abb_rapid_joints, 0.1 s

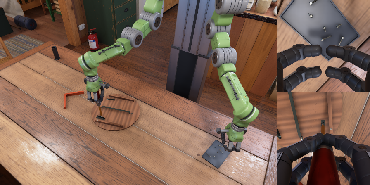R joints 5 15 48 34 42 -122 22, 588 -245 942, -3 0 -100, 97 25 -3, 0, tips 19 -5 145, 18 6 145, -18 9 145, -18 -11 146. L joints 38 -20 68 33 30 -98 25, 393 439 831, 1 0 -100, -83 -55 0, 5, tips 18 10 131, 18 -10 131, -18 -11 130, -18 11 130. Torso joints 817. Base. Camera 1107 384 1710, -61 -42 -68, -56 83 0
T_ROB_R: MoveAbsJ [5.3,14.5,48.0,34.2,41.8,-121.8,22.3], vmax, fine, tool0;
T_ROB_R: g_MoveTo 0.0;
T_ROB_R: Set_thumb [19.5,-5.4,145.4];
T_ROB_R: Set_index [18.4,6.1,145.2];
T_ROB_R: Set_middle [-18.4,8.7,145.5];
T_ROB_R: Set_ring [-18.4,-10.6,145.7];
T_ROB_L: MoveAbsJ [38.1,-19.6,68.4,33.2,29.9,-97.9,25.3], vmax, fine, tool0;
T_ROB_L: g_MoveTo 4.6;
T_ROB_L: Set_thumb [18.2,10.2,130.6];
T_ROB_L: Set_index [18.4,-10.4,130.7];
T_ROB_L: Set_middle [-18.4,-10.6,130.4];
T_ROB_L: Set_ring [-18.4,10.6,130.5];
Set_torso [817.0];
Set_base [0.0,0.0,0.0];

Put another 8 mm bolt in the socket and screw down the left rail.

T_ROB_R: MoveAbsJ [4.9,14.5,47.2,34.4,41.2,-120.6,22.0], vmax, fine, tool0;
T_ROB_R: Set_thumb [18.0,3.4,141.3];
T_ROB_R: Set_index [18.4,-6.7,138.9];
T_ROB_R: Set_middle [-18.4,-5.1,138.6];
T_ROB_R: Set_ring [-18.4,3.5,139.3];
T_ROB_L: MoveAbsJ [38.1,-19.6,68.4,33.2,29.9,-97.9,25.2], vmax, fine, tool0;
T_ROB_L: g_MoveTo 4.5;
T_ROB_L: Set_thumb [18.2,9.9,130.8];
T_ROB_L: Set_index [18.4,-10.1,130.4];
T_ROB_L: Set_middle [-18.4,-10.0,130.6];
T_ROB_L: Set_ring [-18.4,10.1,130.7];
